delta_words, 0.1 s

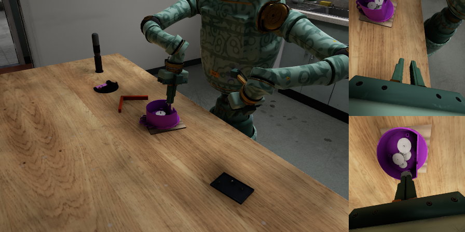R -5 527 1001, -10 98 -15, 84 17 51, 1. L 214 494 847, -20 82 53, 94 0 35, 16. Base. Camera 649, 1 52 86, 100 -2 0

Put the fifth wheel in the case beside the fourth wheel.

R left 3 down 19 near 2 tipaway 3 cw 9 tipleft 2 close 1 L tipaway 0
